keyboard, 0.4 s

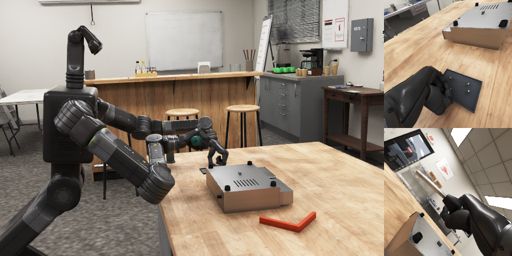R 62 381 1585, 84 53 -8, 53 -79 32, 0, tips 36 63 103, 19 34 74, 5 33 74, -9 29 71, -20 27 70. L 87 541 1838, -24 92 -30, -87 -7 49, 0, tips 18 -40 106, 19 -53 108, 7 -44 71, -10 -40 64, -21 -39 58. Base. Camera 1303, -1 19 98, 100 4 0

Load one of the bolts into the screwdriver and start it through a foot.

L> r1 middle 0 0 -4 ring 0 0 -3 little 1 -1 -3
